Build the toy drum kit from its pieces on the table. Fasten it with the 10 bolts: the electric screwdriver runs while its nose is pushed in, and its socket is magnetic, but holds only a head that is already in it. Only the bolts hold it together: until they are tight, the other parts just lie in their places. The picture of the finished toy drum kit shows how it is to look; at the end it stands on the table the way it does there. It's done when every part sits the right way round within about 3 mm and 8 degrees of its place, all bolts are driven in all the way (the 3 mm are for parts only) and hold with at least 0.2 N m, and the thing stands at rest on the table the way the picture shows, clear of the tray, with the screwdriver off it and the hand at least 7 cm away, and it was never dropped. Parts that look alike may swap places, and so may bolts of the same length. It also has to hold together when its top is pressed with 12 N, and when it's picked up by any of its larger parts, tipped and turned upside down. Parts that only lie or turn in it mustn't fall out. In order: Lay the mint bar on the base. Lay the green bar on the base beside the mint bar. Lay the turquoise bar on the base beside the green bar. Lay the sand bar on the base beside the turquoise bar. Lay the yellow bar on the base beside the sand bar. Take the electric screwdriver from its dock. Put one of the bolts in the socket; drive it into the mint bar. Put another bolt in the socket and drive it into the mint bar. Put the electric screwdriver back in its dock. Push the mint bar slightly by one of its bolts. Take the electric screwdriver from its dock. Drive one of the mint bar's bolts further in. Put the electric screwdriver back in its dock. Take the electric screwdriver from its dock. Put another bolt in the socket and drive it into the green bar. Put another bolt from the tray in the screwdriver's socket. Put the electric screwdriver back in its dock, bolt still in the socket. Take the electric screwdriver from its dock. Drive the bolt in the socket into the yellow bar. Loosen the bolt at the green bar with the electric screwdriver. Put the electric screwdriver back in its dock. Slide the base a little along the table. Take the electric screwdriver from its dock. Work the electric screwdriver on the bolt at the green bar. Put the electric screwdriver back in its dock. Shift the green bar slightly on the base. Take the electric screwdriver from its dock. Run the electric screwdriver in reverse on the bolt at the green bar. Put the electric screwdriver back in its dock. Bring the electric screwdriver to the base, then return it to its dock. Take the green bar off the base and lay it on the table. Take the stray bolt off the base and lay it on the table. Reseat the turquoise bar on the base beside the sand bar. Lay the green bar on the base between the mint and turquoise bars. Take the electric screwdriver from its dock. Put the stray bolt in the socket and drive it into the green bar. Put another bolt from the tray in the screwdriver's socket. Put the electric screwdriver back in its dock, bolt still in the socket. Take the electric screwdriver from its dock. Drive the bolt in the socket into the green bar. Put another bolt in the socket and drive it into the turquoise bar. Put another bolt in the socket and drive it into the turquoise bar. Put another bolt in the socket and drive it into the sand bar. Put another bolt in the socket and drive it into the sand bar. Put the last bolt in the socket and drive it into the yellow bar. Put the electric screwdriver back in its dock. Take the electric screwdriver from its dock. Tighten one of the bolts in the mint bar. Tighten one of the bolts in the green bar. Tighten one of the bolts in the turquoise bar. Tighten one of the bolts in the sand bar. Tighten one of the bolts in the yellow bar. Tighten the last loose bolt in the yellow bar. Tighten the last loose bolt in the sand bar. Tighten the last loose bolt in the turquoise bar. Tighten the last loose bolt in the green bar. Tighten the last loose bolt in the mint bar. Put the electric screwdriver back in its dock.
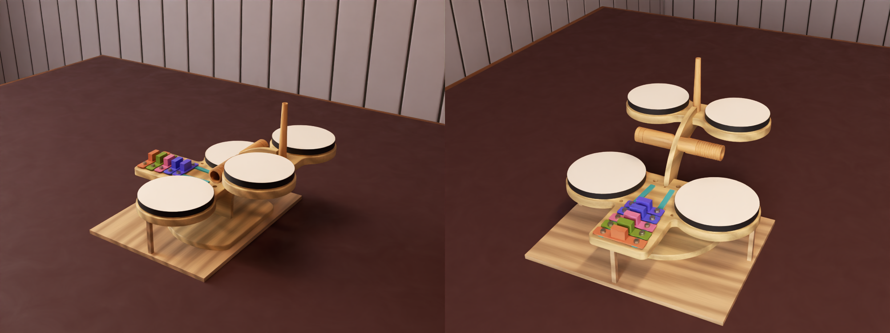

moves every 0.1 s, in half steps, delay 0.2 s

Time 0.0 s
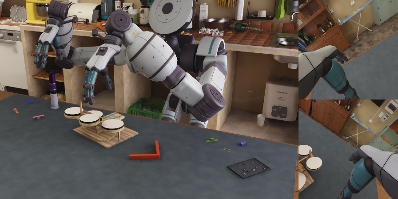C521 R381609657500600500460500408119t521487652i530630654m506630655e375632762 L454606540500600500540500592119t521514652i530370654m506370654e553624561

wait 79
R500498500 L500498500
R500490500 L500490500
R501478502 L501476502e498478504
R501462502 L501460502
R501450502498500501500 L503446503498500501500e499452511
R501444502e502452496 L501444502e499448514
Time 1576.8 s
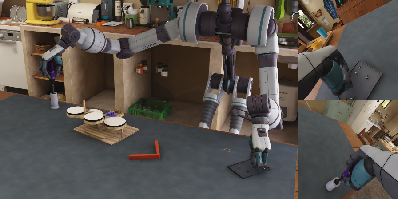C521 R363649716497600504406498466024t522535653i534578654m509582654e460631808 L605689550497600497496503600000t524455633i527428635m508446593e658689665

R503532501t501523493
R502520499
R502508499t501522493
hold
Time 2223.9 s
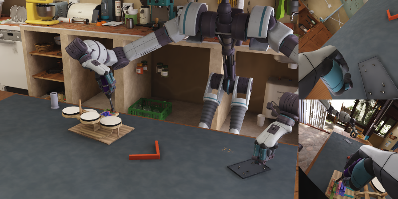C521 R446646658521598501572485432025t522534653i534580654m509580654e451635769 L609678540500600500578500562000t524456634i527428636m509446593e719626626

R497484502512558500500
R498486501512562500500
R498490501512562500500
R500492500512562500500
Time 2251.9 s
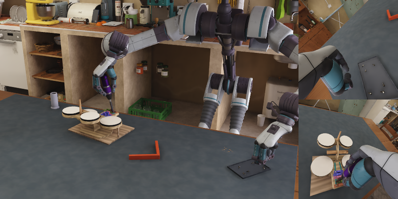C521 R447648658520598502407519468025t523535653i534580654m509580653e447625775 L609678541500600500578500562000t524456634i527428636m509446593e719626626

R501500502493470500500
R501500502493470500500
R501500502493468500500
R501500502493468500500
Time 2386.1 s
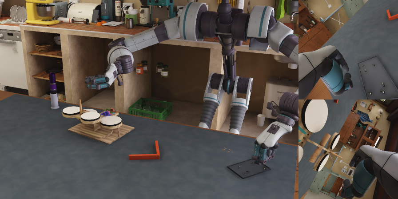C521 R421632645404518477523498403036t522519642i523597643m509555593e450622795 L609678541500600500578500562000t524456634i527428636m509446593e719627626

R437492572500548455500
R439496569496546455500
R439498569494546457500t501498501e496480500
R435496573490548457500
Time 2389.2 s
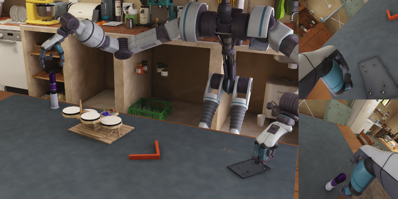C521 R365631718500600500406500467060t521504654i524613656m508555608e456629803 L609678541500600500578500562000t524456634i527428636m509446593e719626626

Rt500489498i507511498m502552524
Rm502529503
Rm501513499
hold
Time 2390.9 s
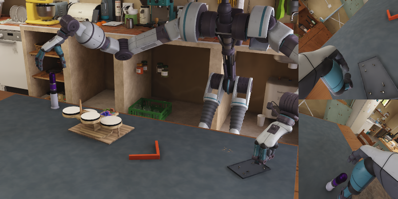C521 R364636717499600499406499467100t521497653i533615655m509620655e458632803 L609678541500600500578500562000t524456634i527428636m509446593e719626626

R499564503t500510500i500490500m500489500
R498570501t500510500i500496500m500490500
R499570498t500509500i500495500m500495500
R501568497t500503500m500495500
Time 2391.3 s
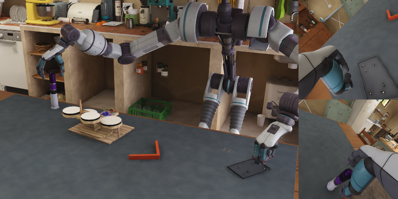C521 R363649718499600499406498467075t521509654i533604655m509606655e462639804 L609678541500600500578500562000t524456634i527428636m509446593e719626626

R501560497t500502500
R501550497t500501500m500498500
R499534498t501510499i500495500m500495499
R499526498t501518498i500491499m500492498
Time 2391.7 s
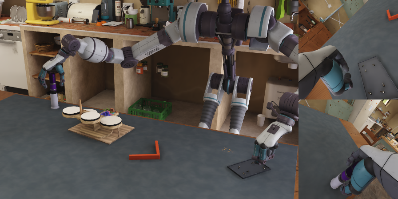C521 R363662717499600499406498467067t521514653i533601655m509601655e465644804 L609678541500600500578500562000t524456634i527428636m509446593e719626626

R500518500t501517498m500492498
R500510500t499493501i500504500m500504501
hold
hold
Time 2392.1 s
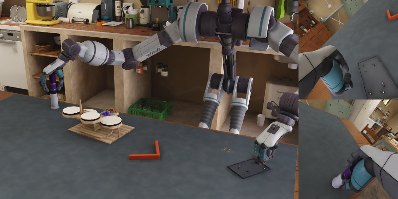C521 R363666717498600499406498467053t521524653i533596654m509597654e466646804 L609678541500600500578500562000t524456634i527428636m509446593e719626626

R500504500
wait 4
R500502500t501502500
Rt501505500i500496500m500496500
Ri500495500m500495500
Rm500495500
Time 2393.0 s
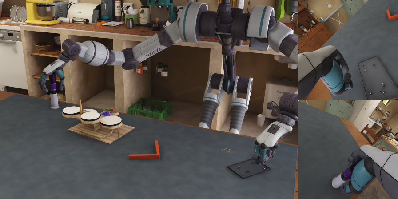C521 R363666717498600499406498467062t521517654i533599654m509600655e466646804 L609678541500600500578500563000t524456634i527428636m509446593e719626626

Rt500504499i500499500m500499499
Rt500511498i500496499m500496499
Rt501515497i500493499m500494498
Rt501520496i499490499m500490498
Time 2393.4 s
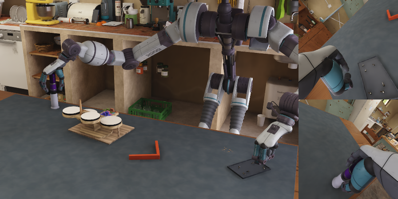C521 R363666717498600499406498467052t522523653i533595654m509595654e466646804 L609678541500600500578500562000t524456634i527428636m509446593e719626626

Rt502523494i499487498m500487497
Rt501518496i499491499m500492499
Rt499491502i501505502m500505503
Rt499495501i501504501m500504502
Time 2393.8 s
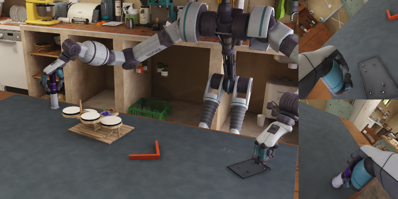C521 R364666717499600499406499467027t522536651i533583653m509583652e467646804 L609678541500600500578500562000t524456634i527428636m509446593e719626626

Rt500503500i500499500m500500501
Rt501513498i500493499m500493499
Rt501515497i499492499m500492498
Rt502522494i499491498m500491497
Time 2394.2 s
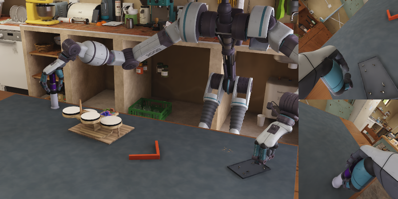C521 R363666717499600499406498467032t522533652i533585654m509586654e466646804 L609678541500600500578500563000t524456634i527428636m509446593e719626626

Rt502520494i499493498
Rt502520494i499493498
Rt502523494i499491498m499491498
Rt502522494
Rt502521494
Rt501519494i499493498m500493497
Rt501516496i499494499m500494498
Rt501515496i500495499m500495498
Rt501514497m500496499
Rt501512497i500496499
Rt501516496i499495498m500494498
Rt502526492i498490497m500490496
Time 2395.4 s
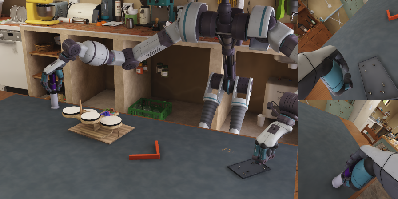C521 R363666717499600499406498467025t522535653i533580654m509581653e466646804 L609678541500600500578500563000t524456634i527428636m509446593e719626626

Rt502528491i498489497m499489496
Rt503530490i498487497m499487496
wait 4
Rt502528490i499488496m500489495
Rt502528491m500489496
Ri499489497
Rt502527491
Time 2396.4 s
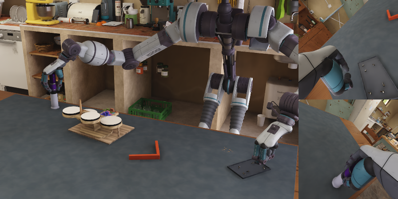C521 R363666717499600499406498467025t522535653i534580654m509581654e466646804 L609678541500600500578500562000t524456634i527428636m509446593e719626626

hold
R499502498t502526492i498490497
R499500498m500490496
R500496500
R502488499
R502480499
R502468499t502525492
R502456499
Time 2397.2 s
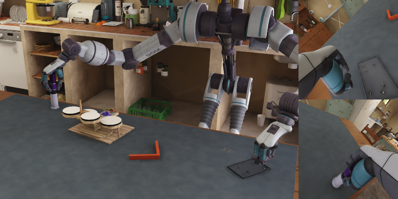C521 R363664717499600499406498467025t522535653i534580654m509582654e466645804 L609678541500600500578500562000t524456634i527428636m509446593e719626626

R500448500
R498444501
R499442503
R502438503
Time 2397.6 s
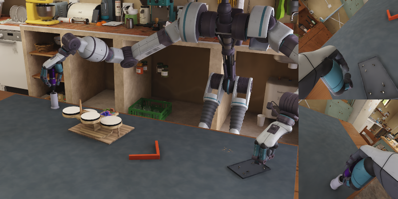C521 R363655717498600499406498467025t522535653i534580654m509581654e463642803 L609678541500600500578500563000t524456634i527428636m509446593e719626626

R506438499500498500500
R512440493500494500500
R531448481500488500500
R550458471500482500500t503525492
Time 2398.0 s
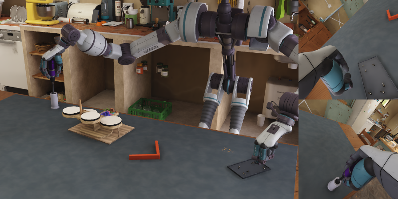C521 R365641716498600499407498464025t522535653i534580654m509582654e460637803 L609678541500600500578500563000t524456634i527428636m509446593e719626626

R567472461502476499500
R581484452501472497500
R588494445501468497500
R593496445501466497500
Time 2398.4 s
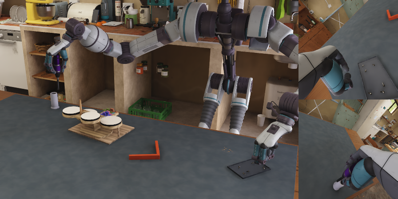C521 R378637709498600499413498450025t522535653i534580654m509581654e460637804 L609678541500600500578500563000t524456634i527428636m509446593e719626626

R592498447501468497500
R590500449501468497500
R590500449501468497500
R593498449501466497500
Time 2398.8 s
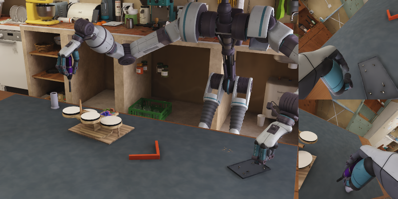C521 R399637696499600500429500429025t522535653i534580654m509581654e462639803 L609678541500600500578500563000t524456634i527428636m509446593e719626626

R596500445499466498500
R594502444499466498500
R591504446501466497500
R589502450501468497500
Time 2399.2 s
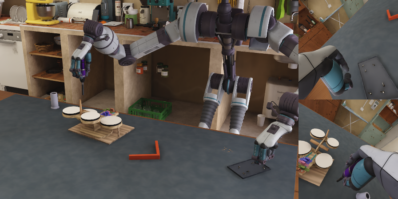C521 R416637686499600500445500416025t522535653i534580654m509581654e461639802 L609678541500600500578500563000t524456634i527428636m509446593e719626626

R592504450501468497500
R595508448501466497500
R592506447499466498500
R587504451499470498500
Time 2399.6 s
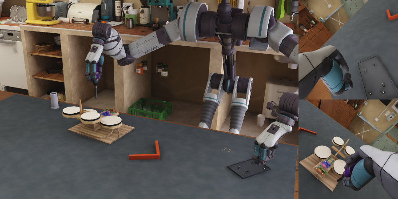C521 R435638676499600502467502406025t522535653i534580654m509581654e459638798 L609678541500600500578500563000t524456634i527428636m509446593e719626626

R571504458499476498500
R554504469499480498500
R532502480499486498500
R518500487499492498500
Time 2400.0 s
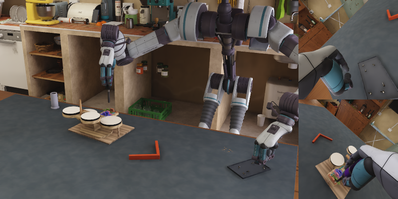C521 R450639667499600502485502401025t522535653i534580654m509581654e457637792 L609678540500600500578500563000t524456634i527428636m509446593e719626626

hold
hold
R500498500499500498500
hold
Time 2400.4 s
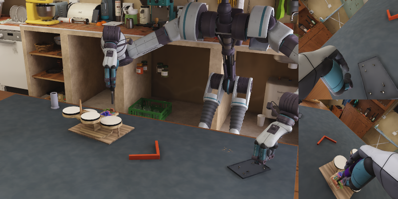C521 R452640666499600502488502401025t522535653i534580654m509581654e456637791 L609678541500600500578500562000t524456634i527428636m509446593e719626626

hold
Rt502525492
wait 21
R500500500
R499504498
R499512498
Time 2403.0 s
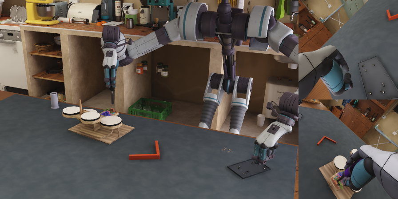C521 R452640666500600502488502401025t522535653i534580654m509581654e457638791 L609678541500600500578500562000t524456634i527428636m509446593e719626626

R498518501
R498516501
R498508501
R498502501
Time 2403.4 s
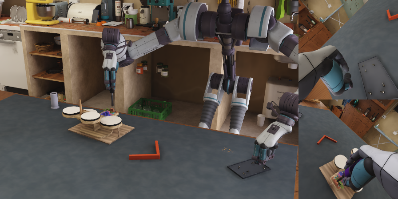C521 R452643666500600502488502401025t522535653i534580654m509581654e458639792 L609678541500600500578500562000t524456634i527428636m509446593e719626626

hold
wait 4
Rt501525492
hold
hold
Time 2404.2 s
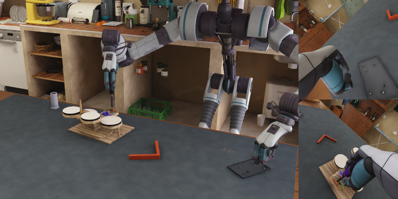C521 R452644666500600502488502401025t522535653i534580654m509581654e458639792 L609678541500600500578500562000t524456634i527428636m509446593e719626626

Rt502525492
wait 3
Ri498489496
hold
hold
Rt502526492m499489496
Rt502527491i498488496m499488495
R500500500
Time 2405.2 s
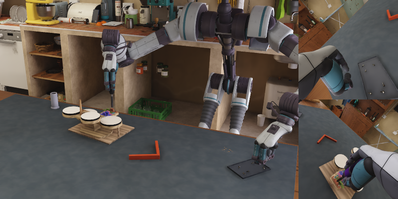C521 R452644666500600502488502401025t522535653i534580654m509582654e458639792 L609678541500600500578500562000t524456634i527428636m509446593e719626626

hold
R500500500
R502500499
Rt503527491
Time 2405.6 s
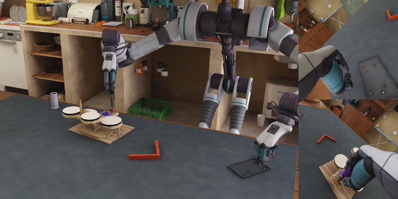C521 R452644666500600502488502401025t522536653i533580654m508581654e458640792 L609678541500600500578500562000t524456634i527428636m509446593e719626626

hold
R501498502
hold
hold
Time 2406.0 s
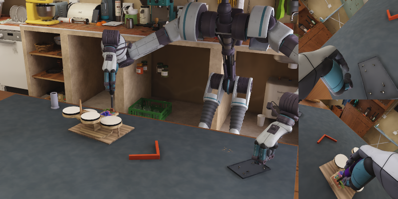C521 R452645665500600502488502401025t522536653i533580654m508581654e458640792 L609678541500600500578500563000t524456634i527428636m509446593e719626626

R500498500
hold
Rt502528491
R500498500
hold
Rt502527491
Re480450524
R500498500
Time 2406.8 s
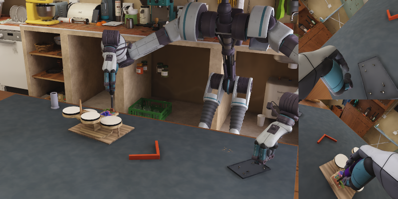C521 R452645666500600502488502401025t522536653i534580654m508581654e458640792 L609678541500600500578500562000t524456634i527428636m509446593e719626626

hold
R503502501500500500500
R500500500
R500500500
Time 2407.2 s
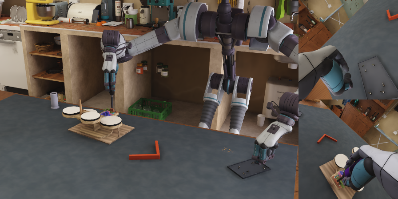C521 R452645666500600502488502401025t522536653i534580654m508581654e456634795 L609678541500600500578500562000t524456634i527428636m509446593e719626626

R500498500
hold
R500498500t501527491
hold
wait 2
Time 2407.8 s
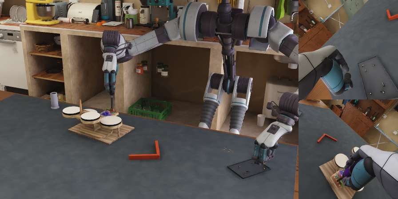C521 R452646666500600502488502401025t522536653i533580654m508581654e456634795 L609678541500600500578500562000t524456634i527428636m509446593e719626626

Re490476511
hold
R501498502
R500500500t502527491
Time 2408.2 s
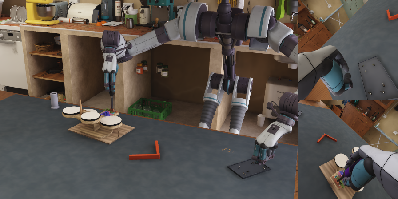C521 R452646666499600502488502401025t522536653i533580654m508582654e454631797 L609678541500600500578500562000t524456634i527428636m509446593e719626626

R500502500
hold
R500500500
R500500500
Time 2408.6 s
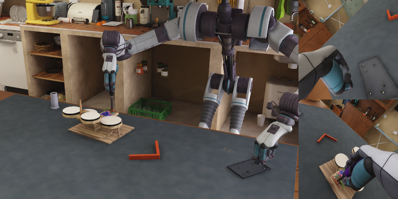C521 R452646666500600502488502401025t522536653i533580654m508582654e455631797 L609678540500600500578500562000t524456634i527428636m509446593e719626626

hold
hold
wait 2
Re493478511
hold
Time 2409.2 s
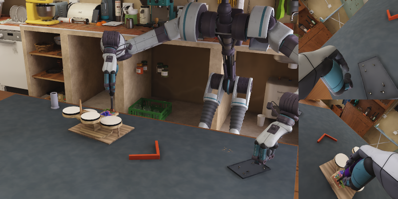C521 R452646666500600502488502401025t522536653i533580654m508582654e455631797 L609678541500600500578500563000t524456634i527428636m509446593e719626626

hold
hold
hold
hold
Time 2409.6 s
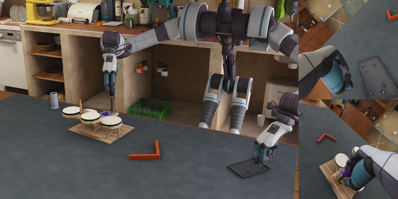C521 R452646666500600502488502401025t522536653i533580654m508582654e454628798 L609678541500600500578500562000t524456634i527428636m509446593e719626626

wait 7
Ri498487496
R500498500
R500496500
R500492500
R500488500499498498500
R499484498
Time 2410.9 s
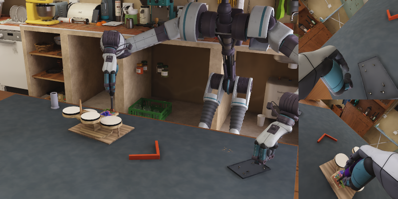C521 R452646666500600502488502401025t522536653i533580654m508582654e454628798 L609678541500600500578500563000t524456634i527428636m509446593e719626626

R493486493499492491500
R486488485499484484500
R476492477500476477500
R473498475499474475500
